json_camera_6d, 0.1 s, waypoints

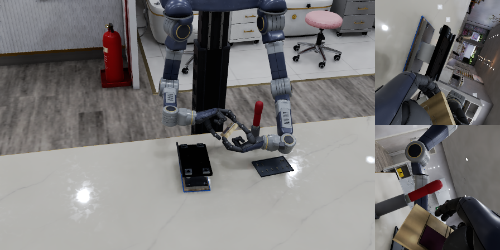R 158 14 1767, 75 66 8, 66 -75 2, 80, tips 15 -1 125, 24 94 126, 6 94 125, -10 40 66, -21 39 60. L 177 30 1725, -75 -65 -10, 65 -76 -1, 64, tips 14 -5 125, 23 -83 125, 6 -84 125, -10 -43 56, -22 -42 51. Base. Camera 1149, 2 -82 -57
{"right": {"position": [0.158, 0.014, 1.767], "rotation": [-0.074, -0.035, 0.997, 0.658, -0.753, 0.023], "gripper": 0.080, "thumb": [0.015, -0.001, 0.125], "index": [0.024, 0.094, 0.126], "middle": [0.006, 0.094, 0.125], "ring": [-0.010, 0.040, 0.066], "little": [-0.021, 0.039, 0.060]}, "left": {"position": [0.177, 0.030, 1.725], "rotation": [0.071, 0.069, -0.995, 0.654, -0.756, -0.006], "gripper": 0.064, "thumb": [0.014, -0.005, 0.125], "index": [0.023, -0.083, 0.125], "middle": [0.006, -0.084, 0.125], "ring": [-0.010, -0.043, 0.056], "little": [-0.022, -0.042, 0.051]}, "base": [0.000, 0.000, 0.000]}

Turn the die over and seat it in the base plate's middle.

{"right": {"position": [0.160, 0.014, 1.767], "rotation": [-0.074, -0.038, 0.997, 0.657, -0.754, 0.019], "gripper": 0.080, "thumb": [0.015, -0.001, 0.125], "index": [0.024, 0.094, 0.126], "middle": [0.006, 0.094, 0.126], "ring": [-0.010, 0.040, 0.065], "little": [-0.021, 0.038, 0.059]}, "left": {"position": [0.178, 0.029, 1.724], "rotation": [0.072, 0.070, -0.995, 0.654, -0.756, -0.006], "gripper": 0.050, "thumb": [0.016, -0.037, 0.121], "index": [0.023, -0.066, 0.123], "middle": [0.006, -0.068, 0.122], "ring": [-0.010, -0.044, 0.056], "little": [-0.021, -0.042, 0.051]}, "base": [0.000, 0.000, 0.000]}
